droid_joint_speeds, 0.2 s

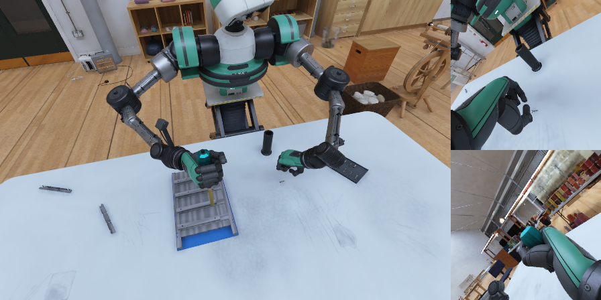R joints 58 62 -56 97 22 17 134, 617 -153 300, 17 98 6, 97 -18 19, 0, tips 36 64 102, 20 36 71, 5 34 72, -9 29 69, -20 28 68. L joints 83 20 -81 56 113 -101 -116, 505 85 60, -5 -6 -100, 88 46 -7, 0, tips 17 -36 106, 18 -57 108, 6 -44 74, -10 -40 66, -21 -39 59. Torso joints 211. Base. Camera 956 -221 694, -70 12 -71, 21 98 -5

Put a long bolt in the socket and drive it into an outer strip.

[0.00, 0.00, 0.00, 0.00, 0.00, -0.01, 0.00, 1.00, 0.000, 0.000, 0.000, 0.000, 0.000, 0.000, 0.000, 0.000, 0.000, 0.000, 0.000, 0.000, 0.000, 0.000, 0.000, -0.05, -0.46, -0.09, -0.61, -0.18, -0.12, -0.52, 1.00, 0.000, 0.000, 0.000, 0.000, 0.000, 0.000, 0.000, 0.000, 0.000, 0.000, 0.000, 0.000, 0.000, 0.000, 0.000, 0.000, 0.000, 0.000, 0.00]
